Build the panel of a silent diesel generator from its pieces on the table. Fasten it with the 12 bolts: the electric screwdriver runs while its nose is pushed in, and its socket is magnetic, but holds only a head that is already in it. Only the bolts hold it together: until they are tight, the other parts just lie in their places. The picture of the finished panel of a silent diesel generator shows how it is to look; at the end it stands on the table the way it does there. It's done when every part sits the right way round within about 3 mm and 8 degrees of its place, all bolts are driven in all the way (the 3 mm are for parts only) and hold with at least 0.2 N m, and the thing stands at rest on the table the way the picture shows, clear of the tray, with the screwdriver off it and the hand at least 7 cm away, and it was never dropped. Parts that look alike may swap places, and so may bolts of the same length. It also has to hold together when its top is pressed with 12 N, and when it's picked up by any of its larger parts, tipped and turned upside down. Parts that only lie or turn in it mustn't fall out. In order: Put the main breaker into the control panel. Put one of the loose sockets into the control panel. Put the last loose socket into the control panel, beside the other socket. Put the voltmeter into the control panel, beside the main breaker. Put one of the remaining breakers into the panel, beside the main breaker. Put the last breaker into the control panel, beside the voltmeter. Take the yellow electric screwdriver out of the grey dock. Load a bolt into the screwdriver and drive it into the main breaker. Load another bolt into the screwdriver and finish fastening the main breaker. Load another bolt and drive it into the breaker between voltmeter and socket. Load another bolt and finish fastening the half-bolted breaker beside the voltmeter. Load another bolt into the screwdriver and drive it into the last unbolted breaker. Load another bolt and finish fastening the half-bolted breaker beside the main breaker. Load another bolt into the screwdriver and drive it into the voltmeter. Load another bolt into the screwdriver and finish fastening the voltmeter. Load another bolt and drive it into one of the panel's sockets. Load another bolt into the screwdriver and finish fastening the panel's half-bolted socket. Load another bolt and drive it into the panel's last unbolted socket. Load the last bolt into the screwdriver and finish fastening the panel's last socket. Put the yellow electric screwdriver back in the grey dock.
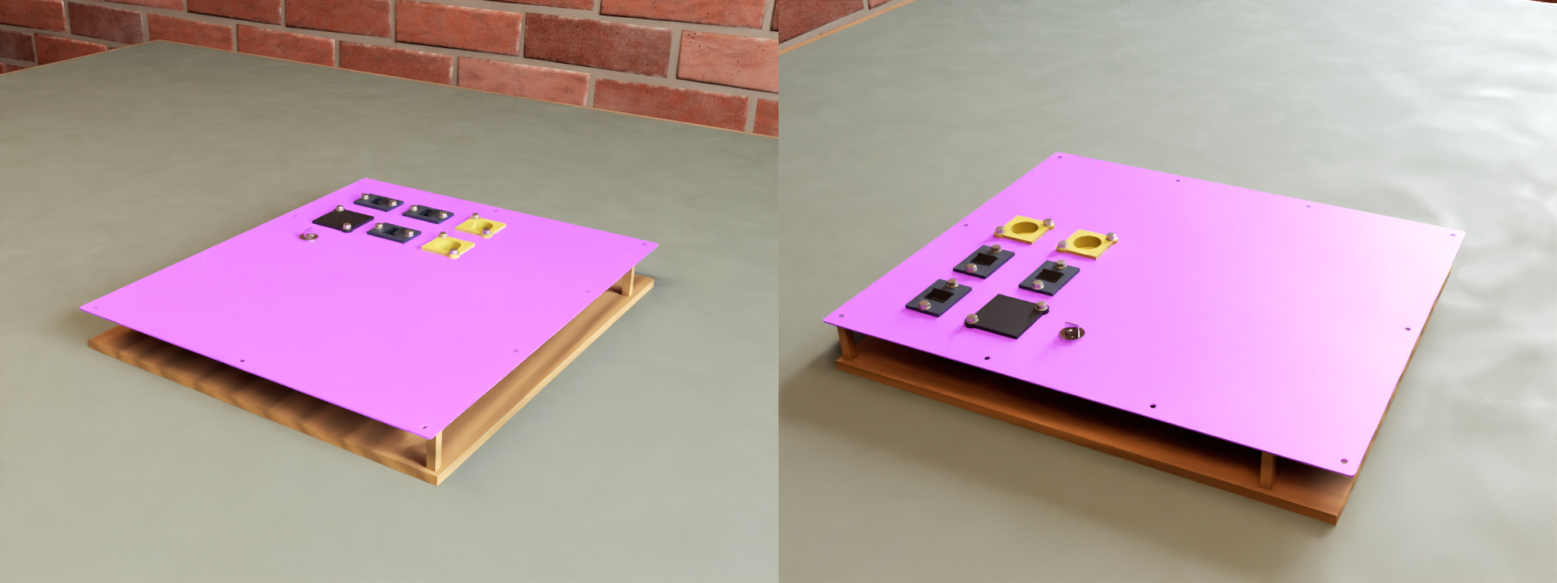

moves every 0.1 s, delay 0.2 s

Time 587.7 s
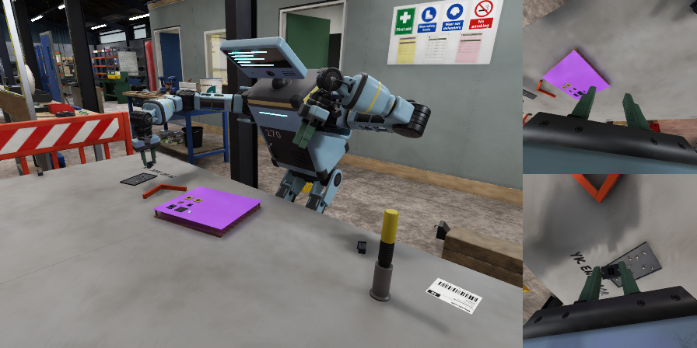C519 R372608606502599515423511437031e405541667 L530559499459591491522500403049e623541511

R529499455489495490500
R529498455489495490500e503505478
R530499455489495490500
R530498456489496490500
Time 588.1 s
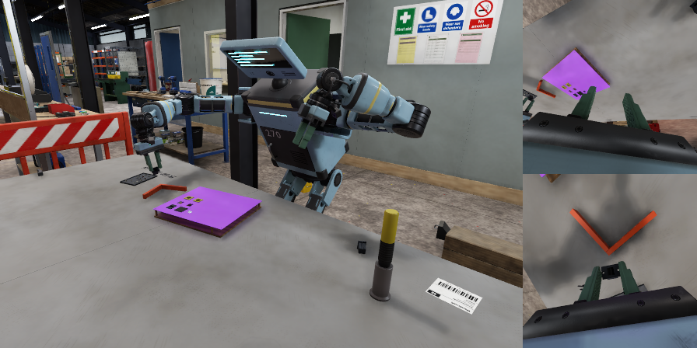C519 R385608585517598499430512429031e405544658 L530559499459591491522500403049e623541511

R529498456489496490500
R530498456489495490500
R530497457489495490500
R530497456489495490500
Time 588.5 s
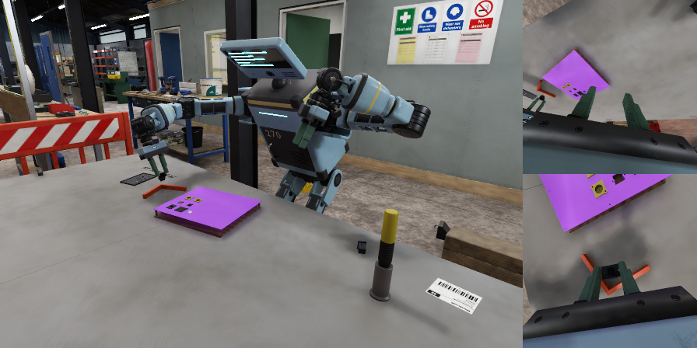C519 R397607568531594487436510424031e408548647 L530559499459591491522500403049e623542511

R530498457489495490500
R530498457489496490500
R529499457489496491500
R526502462491496492500
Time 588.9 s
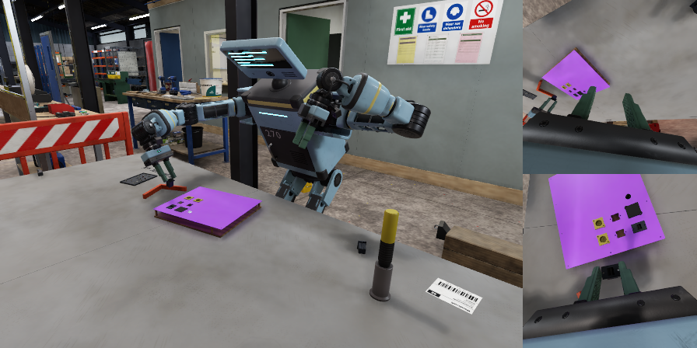C519 R412606547548583474445506417031e413554634 L530559499459591491522500403049e623542511

R521506470493497493500
R514508480495498495500
R508511489497499498500
R503510495
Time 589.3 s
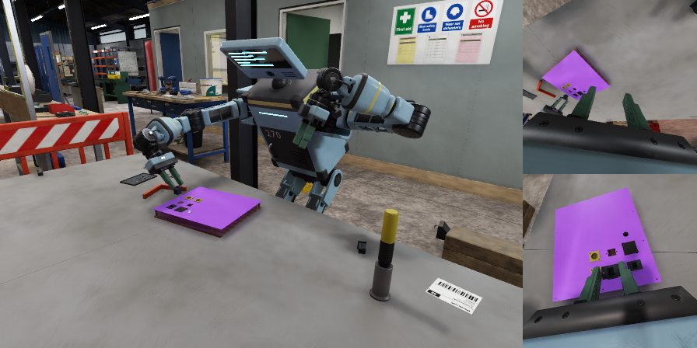C519 R423607531560573467450502413031e422559620 L530559499459591491522500403049e623542511

R501509499
R500505500
R500502500
hold
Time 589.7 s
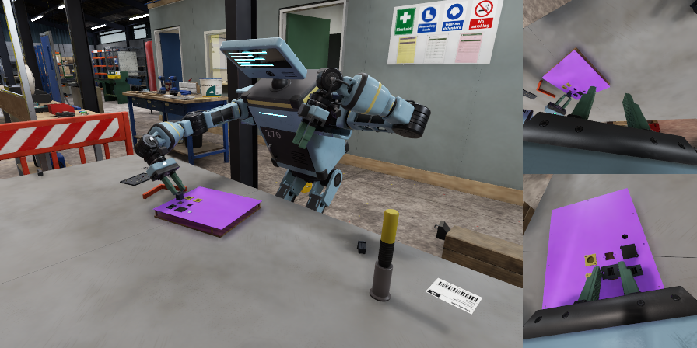C519 R424611529561572466450501413031e426562616 L530559499459591491522500403049e623542511

hold
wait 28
R500501500
R500502500499500500500
R500504500
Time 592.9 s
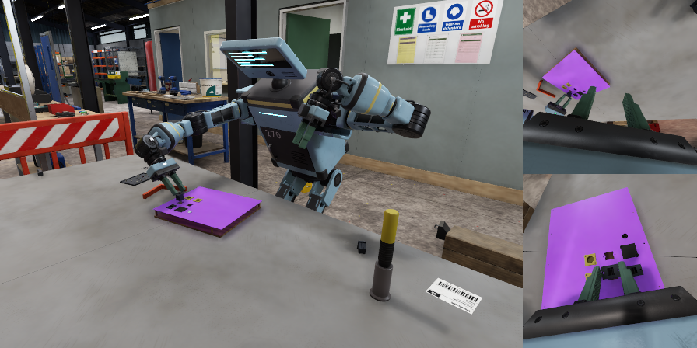C519 R424612529560572466450501413031e426562616 L530559499459591491522500403049e623542511

R500505500
R501505500
R501505500
R500505501
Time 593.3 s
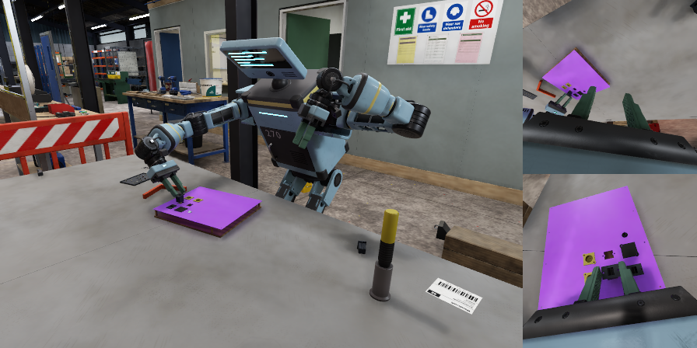C519 R424613529560572465450500413031e426563616 L530559499459591491522500403049e623542511

R500505500
R500500500
hold
hold
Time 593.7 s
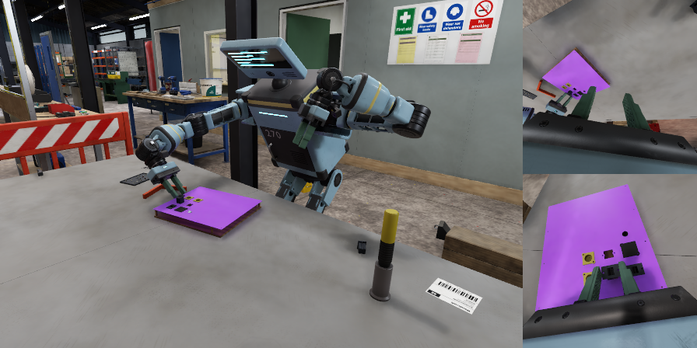C519 R424615529561572465450500413031e426564616 L530559499459591491522500403049e623542511

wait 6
R500501501
R500502501
hold
hold
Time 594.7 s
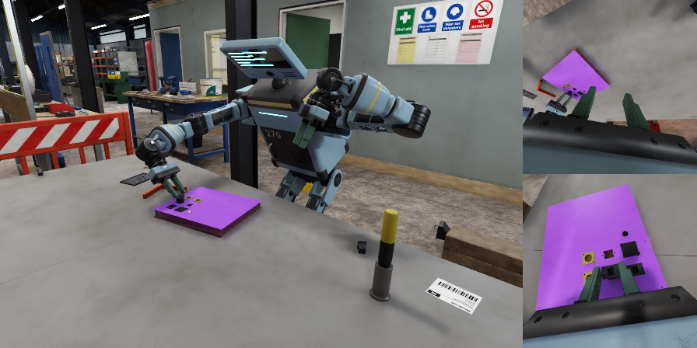C519 R424615529560572465450500413031e426564616 L530559499459591491522500403049e623542511

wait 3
R501502500
R500502499
R499501499
R499501500
R499501501500500500500
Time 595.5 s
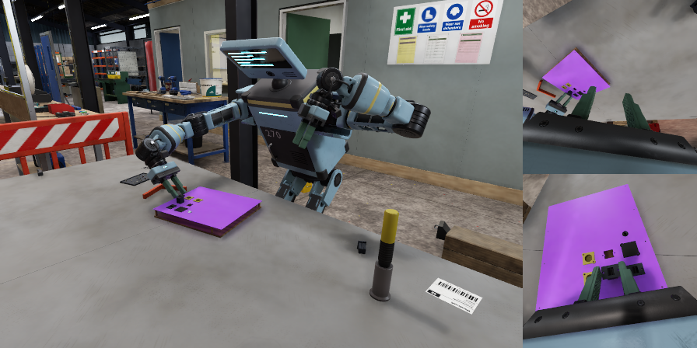C519 R424615529561572465450500413031e426564616 L530559499459591491522500403049e623542511

hold
R499502501
R500501501
R501501501
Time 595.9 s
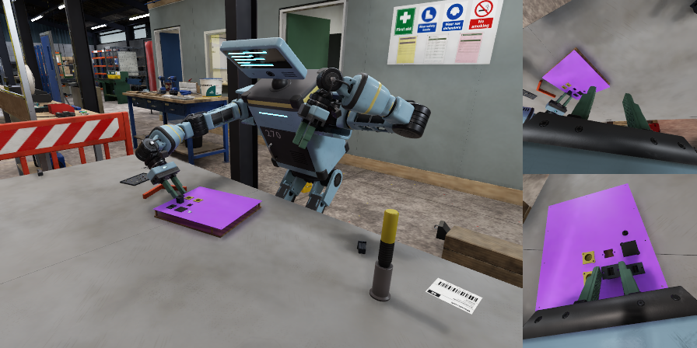C519 R424615530561571465450500413031e426564616 L530559499459591491522500403049e623542511

R501501500
hold
R501501500
R500501500
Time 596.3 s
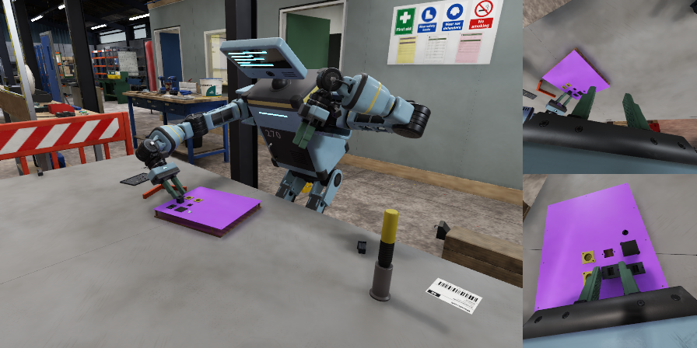C519 R424615530561571465450500413031e426564617 L530559499459591491522500403049e623542511

R500502500
R500502500499500500500
hold
R500501500
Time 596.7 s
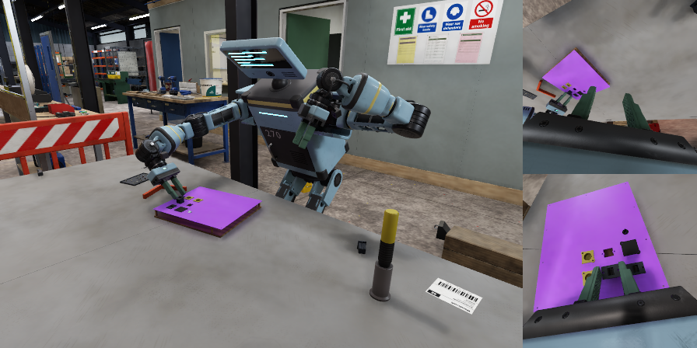C519 R424616529561572465450500413031e426565616 L530559499459591491522500403049e623542511

hold
R500501500
R500501500
R500502500
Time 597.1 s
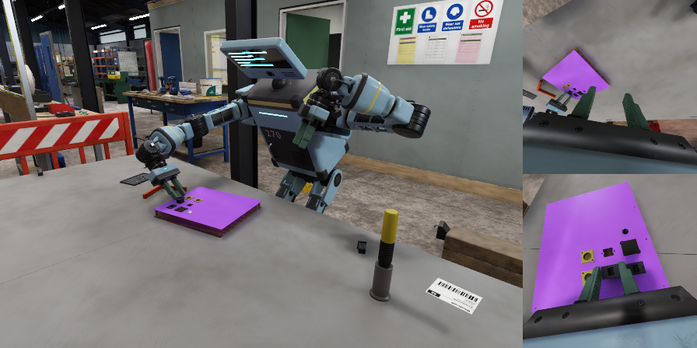C519 R424616530561571465450499413031e426565617 L530559499459591491522500403049e623542511

hold
R500501500
R500501500
R500502500
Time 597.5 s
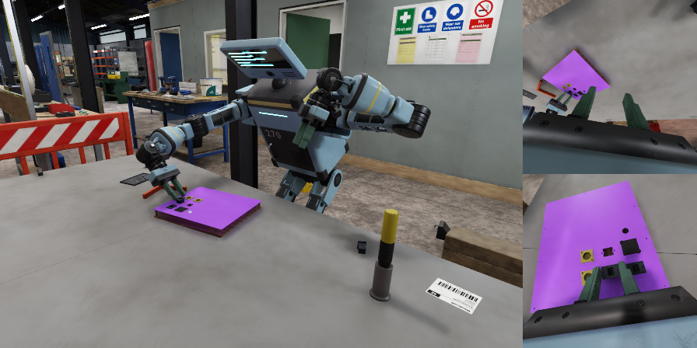C519 R424617530561571465450499413031e426565616 L530559499459591491522500403049e623542511

R500502500
hold
R500501500
R500502500
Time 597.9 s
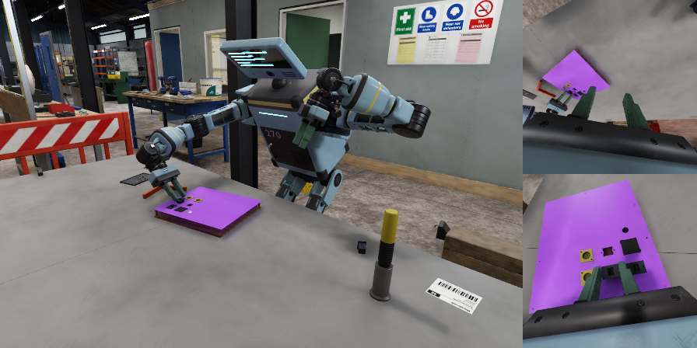C519 R424618530561571465450499413031e427566616 L530559499459591491522500403049e623542511

hold
R500501500
R500501500
R500502500
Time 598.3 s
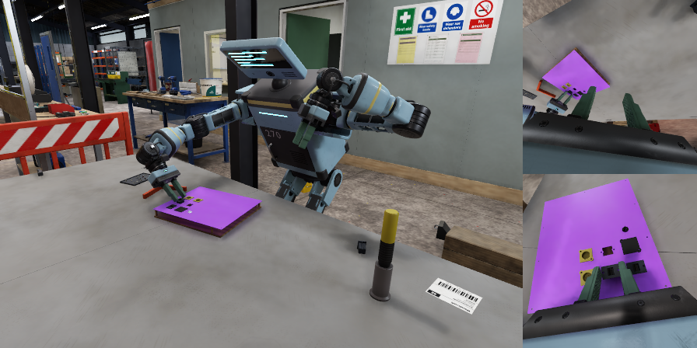C519 R424618530561571465450499413031e427566616 L530559499459591491522500403049e623542511

R500502500
hold
R500501500
R500502500
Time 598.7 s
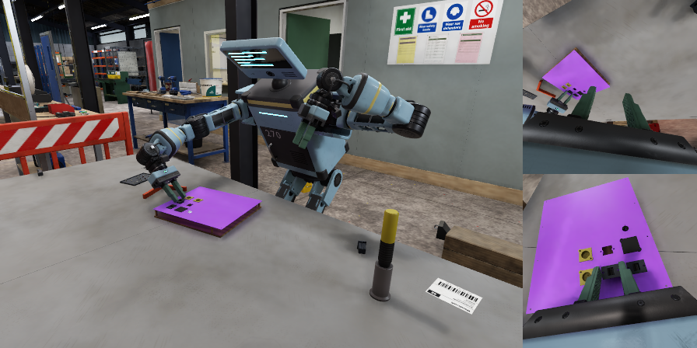C519 R424619530561571465450499413031e427566616 L530559499459591491522500403049e623542511

hold
R500501500
R500501500
R500502500
R500502500
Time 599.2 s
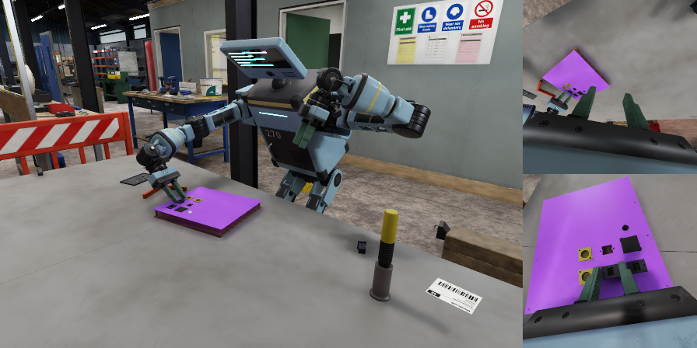C519 R424620530561571465450499413031e427567616 L530559499459591491522500403049e623542511

hold
R500501500
R500502500
hold
R500502500
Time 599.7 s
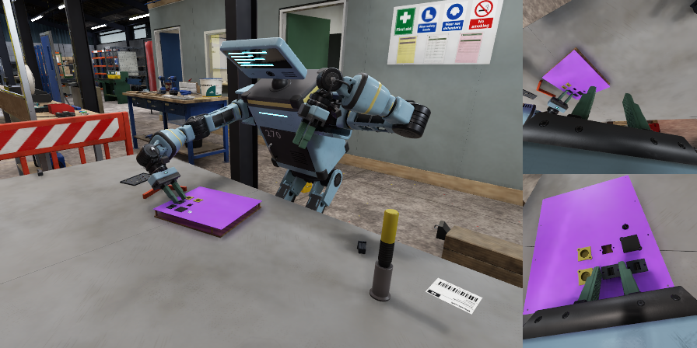C519 R424620530561571465450499413031e428567615 L530559499459591491522500403049e623542511

hold
hold
hold
hold
R500501500
R500500500
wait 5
R500500500500500500514
R500500500500500500504
hold
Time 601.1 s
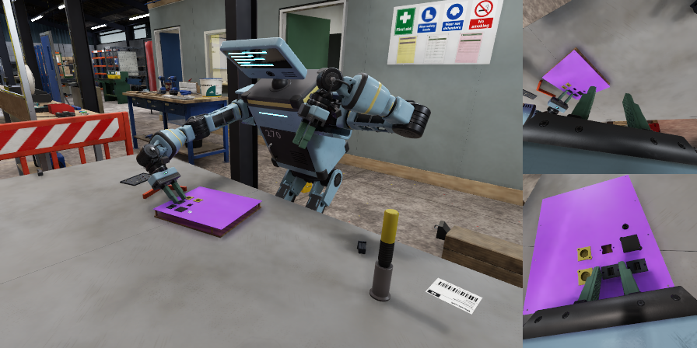C519 R424620530561571465450499413031e428567615 L530559499459591491522500403049e623542511

hold
hold
hold
hold
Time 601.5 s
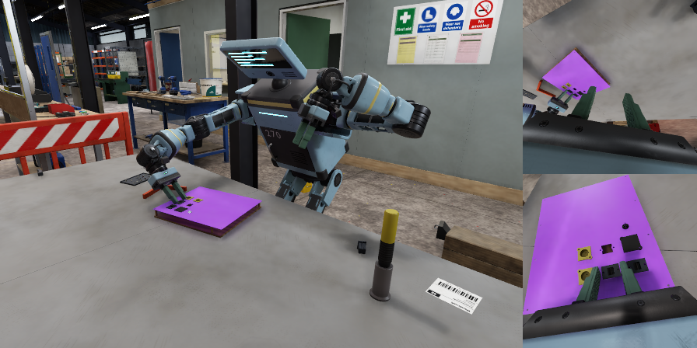C519 R424620530561571465450499413035e428567615 L530559499459591491522500403049e623542511

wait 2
R500499500
R499498500
R498494501
R499489501500500500505
R498483501
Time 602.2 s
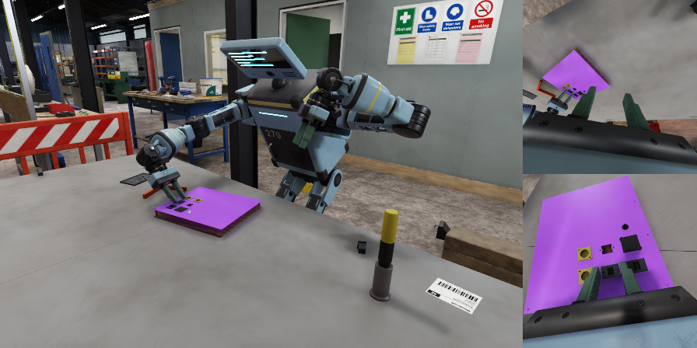C519 R424620530561571465450499413035e428567615 L530559499459591491522500403049e623542511

R496478502500500500513
R497476501
R499479501
R499483501
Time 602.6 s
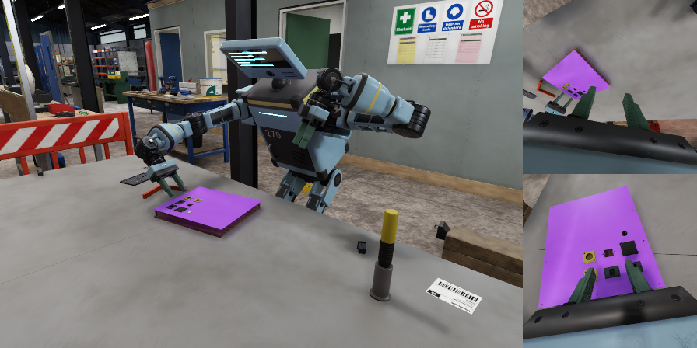C519 R423612530560571465450499413053e425563618 L530559499459591491522500403049e623542511

R499489501
R500495500
R500498500
hold
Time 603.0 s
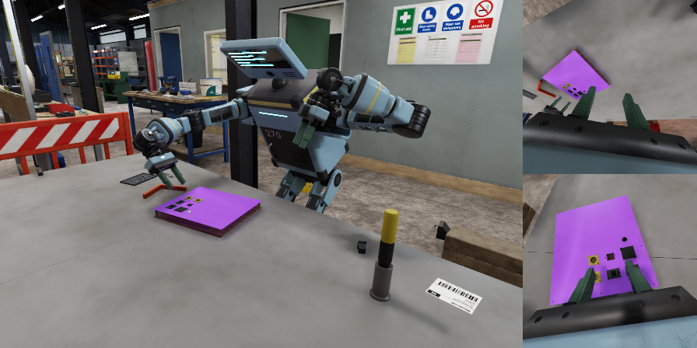C519 R422605530560571465450499413053e423560619 L530559499459591491522500403049e623542511

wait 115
B500501500
B500503500
B499506500
B499509500
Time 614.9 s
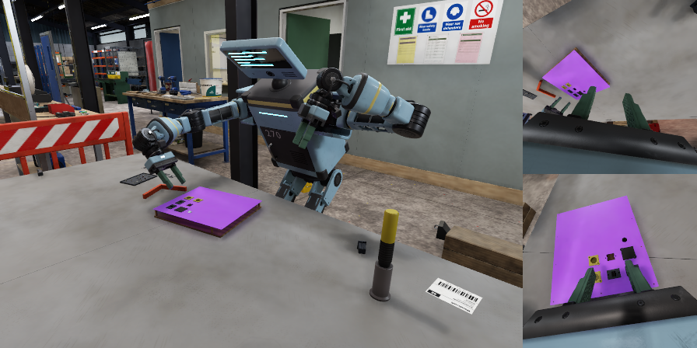C519 R422605530561571465450499413053e423560619 L530559499459591491522500403049e623542511

B499512500
B499514500
B498516500
B498518500
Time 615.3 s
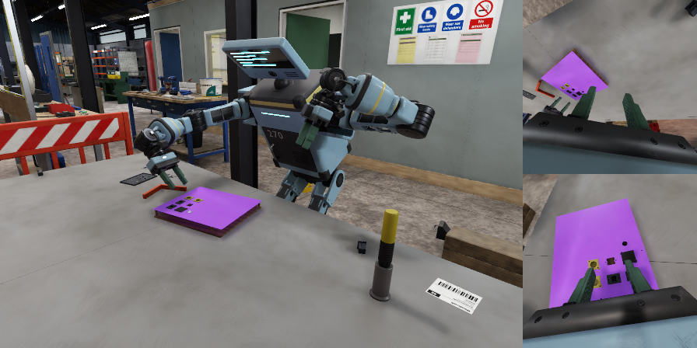C519 R425605529561571465450499413053e426560617 L533559497459591491522500403049e626542508

B498521500
B498523500
B497525500
B497527500
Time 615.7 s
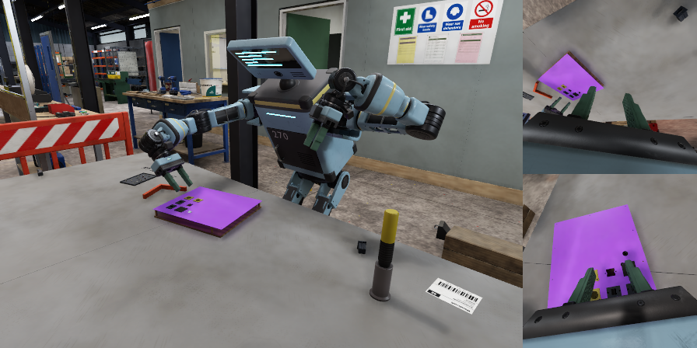C519 R432605523561571465450499413053e432560612 L539559491459591491522500403049e632542503

B497528500
B497530501
B497532501
B497534500
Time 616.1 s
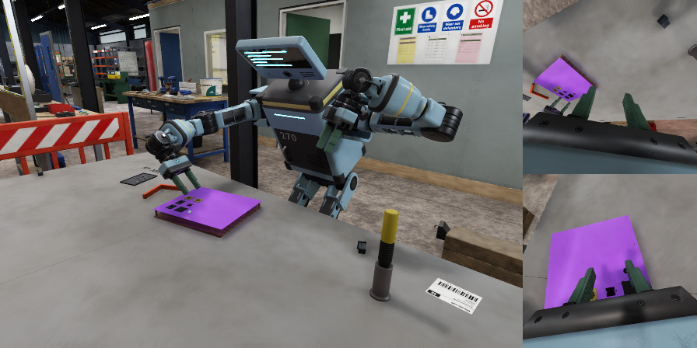C519 R441605515561571465450499413053e441560604 L548559484459591491522500403049e641542495

B497535500
B496536500
B496537500
B496537500
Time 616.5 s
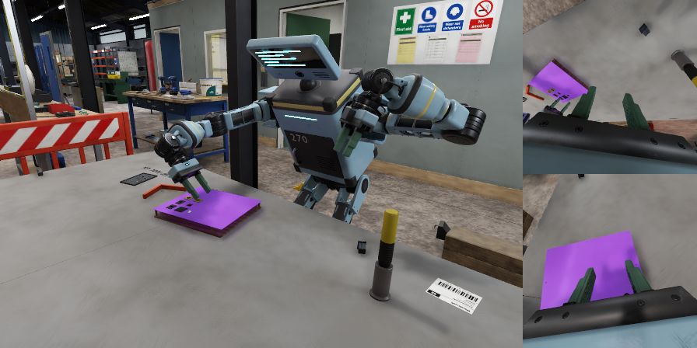C519 R451605507561571465450499413053e452560594 L558559475459591491522500403049e652542486

B496538500
B496539500
B496540500
B496539501
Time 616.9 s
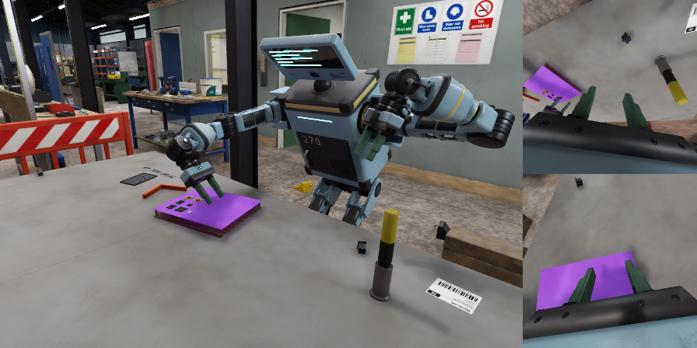C519 R463605496561571465451499413053e465560583 L571559465459591491523500403049e665542475

B496539501
B496539500
B496539500
B497538500
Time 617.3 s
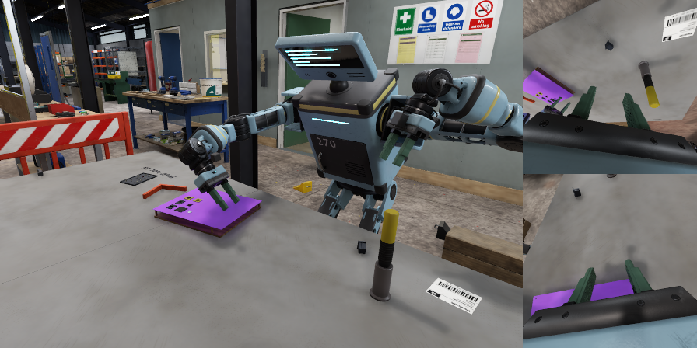C519 R479605483561571465451499413053e479560572 L587559452459591491523500403049e679542464

B497537500
B496536500
B496536500
B496534500
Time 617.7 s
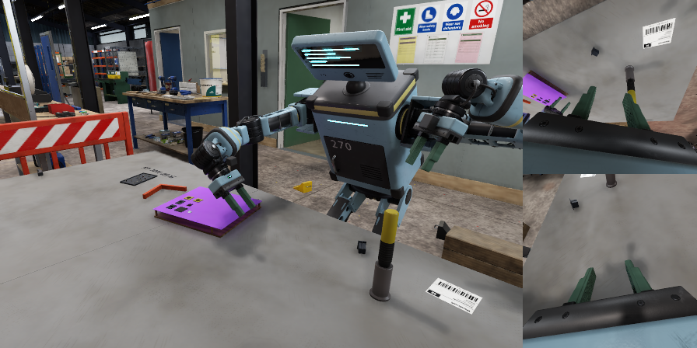C519 R492605472561571465451499413053e491560561 L600560441459591491523500403049e692542453

B497533500
B497532500
B497529500
B497528501
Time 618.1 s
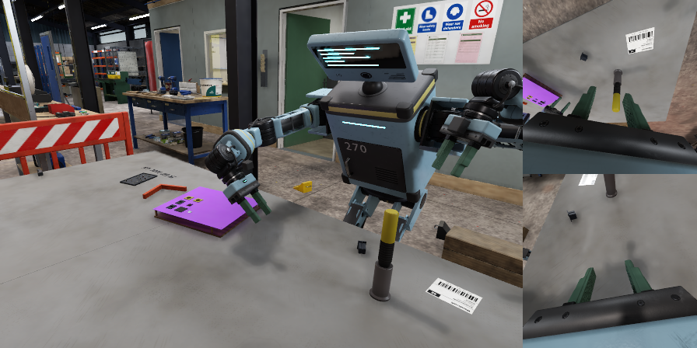C519 R504605462561571465451499413053e504560551 L612559431459591491523500403049e704542443

B497526501
B498524500
B498522500
B498520500
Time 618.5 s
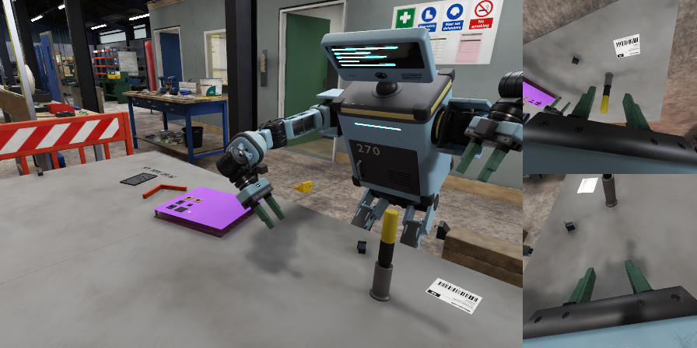C519 R514605454561571465451499413053e513560543 L622559423459591491523500403049e714542435

B498517500
B499515500
B499513500
B499510500
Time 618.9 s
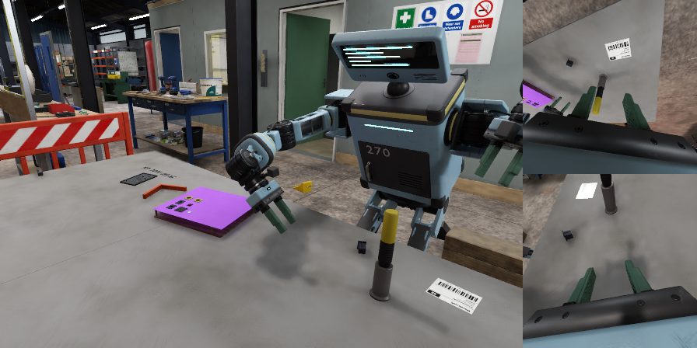C519 R520605448561571465451499413053e520560537 L628560417459591491523500403049e721542429

B499507500
B499505500
hold
hold
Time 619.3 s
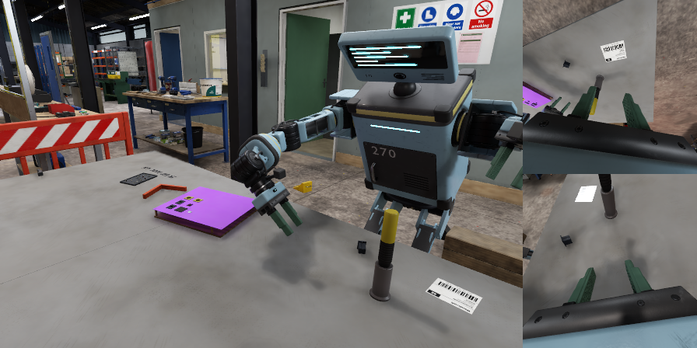C519 R524605445561571465451499413053e524560534 L632560414459591491523500403049e724542426

hold
hold
hold
hold
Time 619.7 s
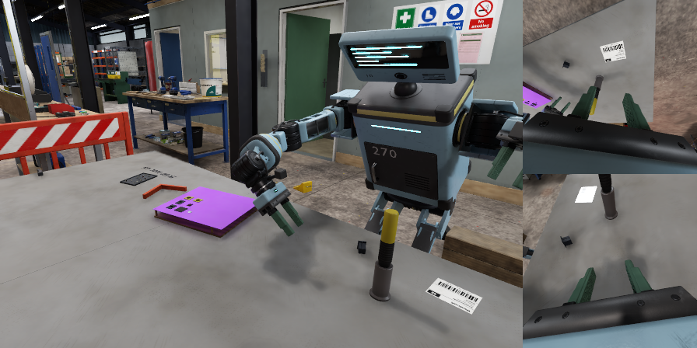C519 R524605445561571465451499413053e524560534 L632559414459591491523500403049e725542426

hold
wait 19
R501501501499498502500
R502501503498496505500
R504502506496492509500
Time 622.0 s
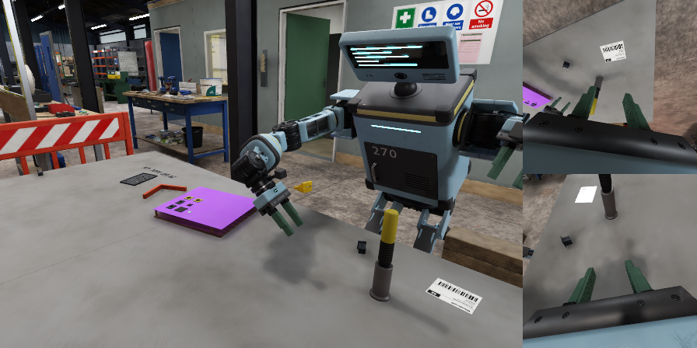C519 R524605445561571465451499413053e524560534 L632559414459591491523500403049e725542426

R506504508495487513500
R508505510493484517500
R509506512492481520497
R510506513491479522507
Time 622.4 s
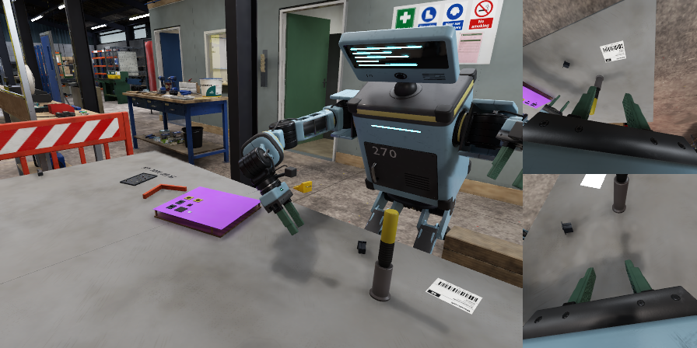C519 R526606448553579469466486407053e521559538 L632559414459591491523500403049e725542426

R510505513491479522505
R509505512491479522500
R509506511491479522500
R509505511491480522500
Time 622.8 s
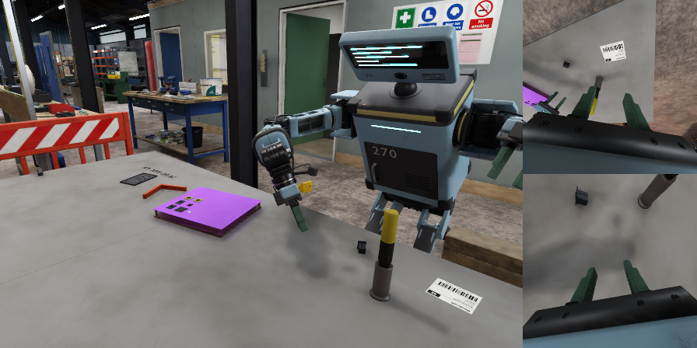C519 R530609453537588471499469405048e516556545 L632559414459591491523500403049e725542426

R509504511491480521500
R508504511492479521500
R508503510491479522500
R509504510491479522500e496490510
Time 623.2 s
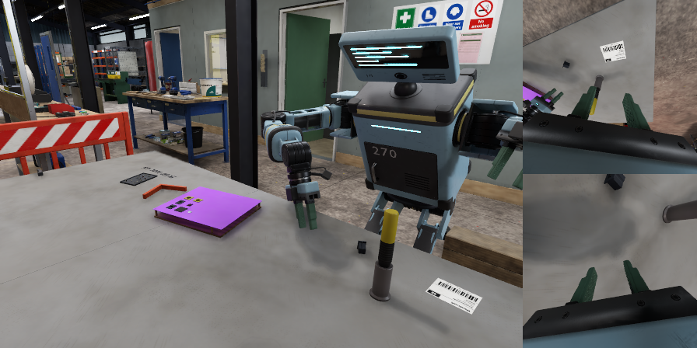C519 R534611457516593466540463416048e513553552 L632559414459591491523500403049e725542426

R509504510491479522500
R510503509491480522500
R510504510491480522500
R509503509492481520500
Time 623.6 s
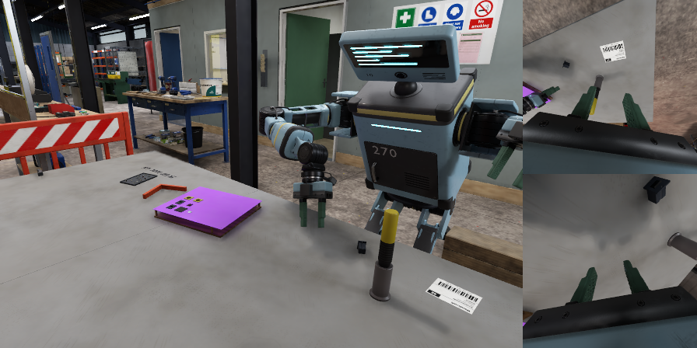C519 R538612462497589455575473440048e511549556 L632559414459591491523500403049e725541426

R508502507493484517500
R506501505495488513500
R505500504496492509500
R503500502498495505500
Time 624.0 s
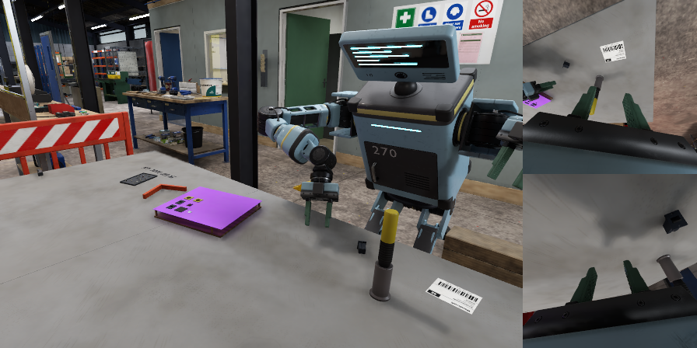C519 R543614466485579441595495469048e509550560 L632559414459591491523500403049e725541426

hold
R500500500
hold
hold
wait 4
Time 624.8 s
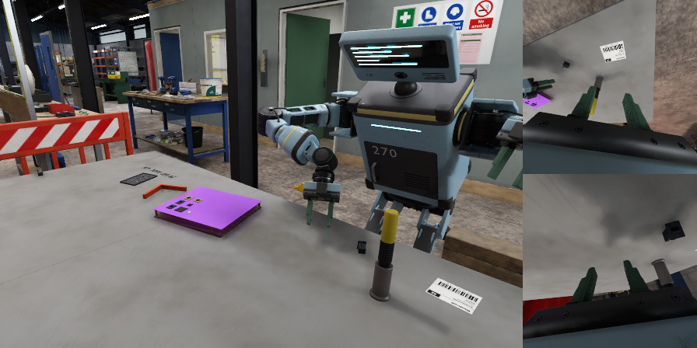C519 R544614467484577438597500475048e509550561 L632559414459591491523500403049e725541426

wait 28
R503500499
R507501498
R514501497500499500500
R520501495
R527501493500499500500
R532501493500498500500
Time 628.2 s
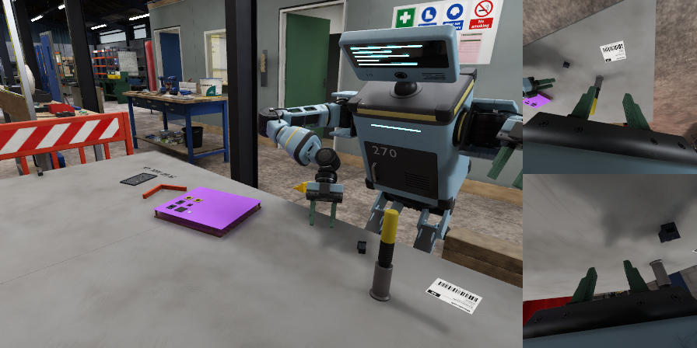C519 R547614466484577438597500475048e510551559 L632559414459591491523500403049e725541426

R533501493
R533501492500498500500e512503474
R532503493500498499500
R529506495500499499491
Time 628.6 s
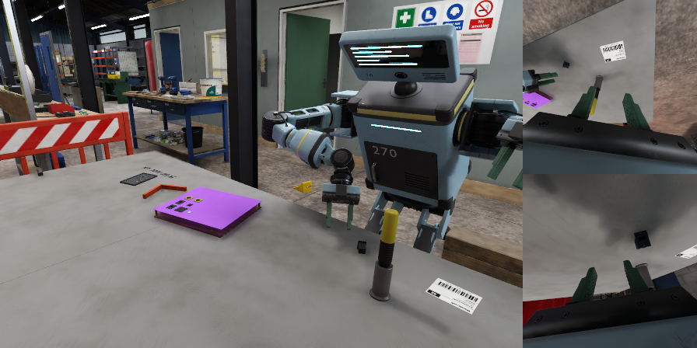C519 R560614463485577438597500477048e514553549 L632559414459591491523500403049e725541426

R522510496500499500500
R517515497
R510518498
R504520500500500500493
